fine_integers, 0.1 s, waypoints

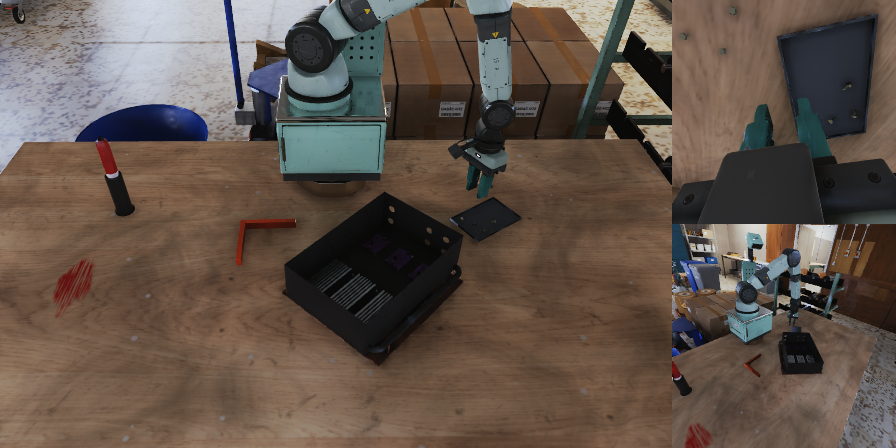R 132 358 57, 1 -2 -100, 85 53 0, 27. Camera 1176 1 897, -74 1 -67, 1 100 0
13197,35756,5721,15180,27328,-158,2741

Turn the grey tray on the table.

14186,35350,5823,14977,27563,-58,3341
